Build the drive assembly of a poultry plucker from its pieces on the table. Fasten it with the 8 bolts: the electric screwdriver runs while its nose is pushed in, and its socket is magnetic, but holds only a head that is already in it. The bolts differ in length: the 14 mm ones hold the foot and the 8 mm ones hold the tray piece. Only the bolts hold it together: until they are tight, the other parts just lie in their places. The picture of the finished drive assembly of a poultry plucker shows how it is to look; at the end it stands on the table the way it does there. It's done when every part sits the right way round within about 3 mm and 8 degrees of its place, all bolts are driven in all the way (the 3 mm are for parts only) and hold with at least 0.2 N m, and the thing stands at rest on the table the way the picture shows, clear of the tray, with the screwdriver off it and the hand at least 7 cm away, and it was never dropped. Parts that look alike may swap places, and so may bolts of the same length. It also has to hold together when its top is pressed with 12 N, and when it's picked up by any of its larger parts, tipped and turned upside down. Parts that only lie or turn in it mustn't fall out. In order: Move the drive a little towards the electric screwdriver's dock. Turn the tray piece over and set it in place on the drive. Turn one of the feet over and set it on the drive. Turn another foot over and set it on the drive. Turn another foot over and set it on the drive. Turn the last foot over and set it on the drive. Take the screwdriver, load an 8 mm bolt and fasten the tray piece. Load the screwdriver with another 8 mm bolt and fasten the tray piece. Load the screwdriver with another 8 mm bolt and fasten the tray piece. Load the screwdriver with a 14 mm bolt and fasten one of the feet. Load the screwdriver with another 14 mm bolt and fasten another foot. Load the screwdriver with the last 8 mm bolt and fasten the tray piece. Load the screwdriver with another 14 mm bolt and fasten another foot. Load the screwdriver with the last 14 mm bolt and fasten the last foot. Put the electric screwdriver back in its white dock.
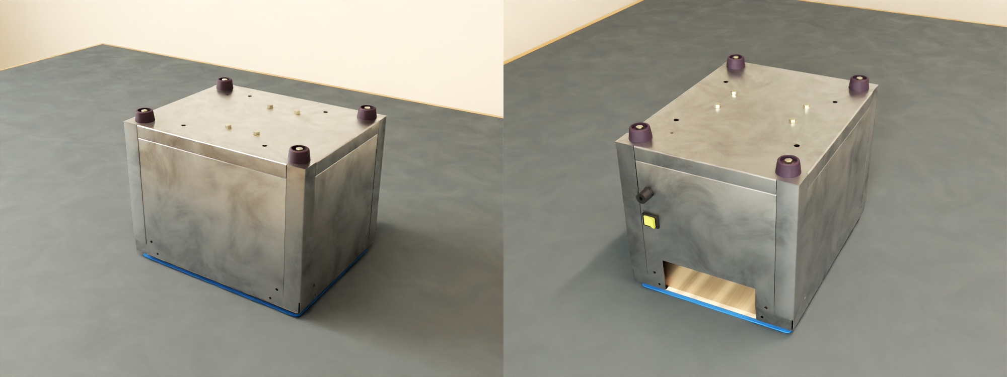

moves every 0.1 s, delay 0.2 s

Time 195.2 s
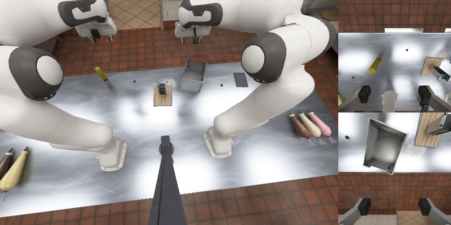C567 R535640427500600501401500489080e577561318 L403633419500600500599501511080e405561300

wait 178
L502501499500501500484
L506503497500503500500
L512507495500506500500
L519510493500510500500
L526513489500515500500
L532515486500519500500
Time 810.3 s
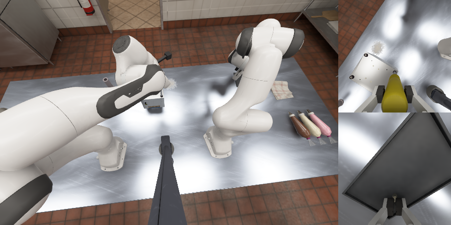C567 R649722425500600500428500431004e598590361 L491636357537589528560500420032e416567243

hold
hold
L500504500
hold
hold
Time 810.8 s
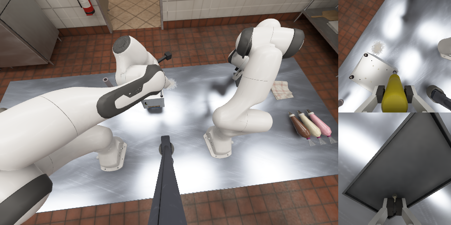C567 R649722425500600500428500431004e598590361 L491636357537589528560500420032e416567243

hold
hold
hold
hold
hold
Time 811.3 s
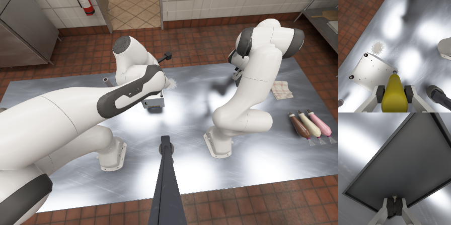C567 R649722425500600500428500431004e598590361 L491636357537589528560500420032e416567243

hold
R500501500500500500495
hold
L500504500
hold
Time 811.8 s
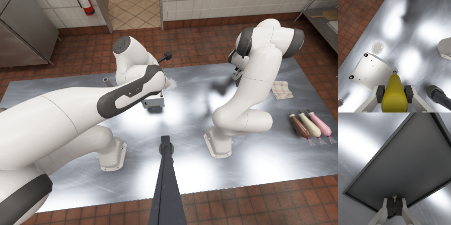C567 R649722425500600500428500431004e598590361 L491637357537589528560500420032e416566243

L499505500
hold
hold
hold
hold
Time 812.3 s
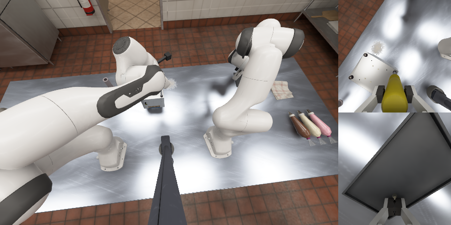C567 R649722425500600500428500431002e598590361 L491637357537589528560500420032e416566244

R500499501
R500496501
R500491501
R500487500
R500484500
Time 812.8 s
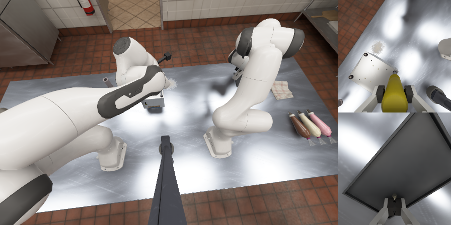C567 R649722425500600500428500431002e598590361 L491637357537589528560500420032e416566243

R500484500e494492494
R500487501
R500492500
hold
hold
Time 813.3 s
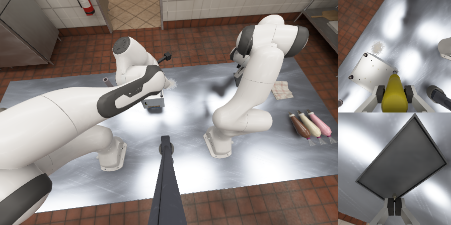C567 R649714425500600501428500431002e596585358 L491637357537589528560500420032e416566244

hold
hold
hold
hold
hold
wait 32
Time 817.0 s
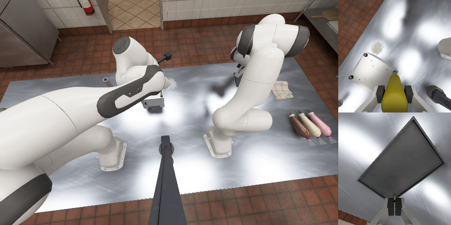C567 R649714425500600500428500431002e596585357 L491637357537589528560500420032e416566244

hold
hold
hold
hold
hold
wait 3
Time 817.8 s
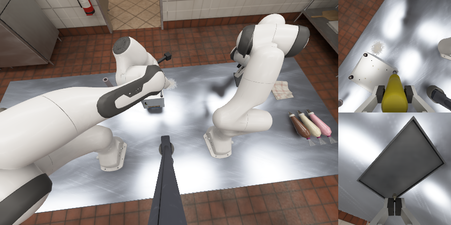C567 R649714425500600500428500431002e596585357 L491637357537589528560500420032e416566244

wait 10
R499500500
R496498500500502501500 L500503500
R490496499500505503500 L500502500
R481494497500510506500 L500499500
R472493495499514509500 L500497500
R463490495499519512500 L501493502
R455487494498523514500 L501489505
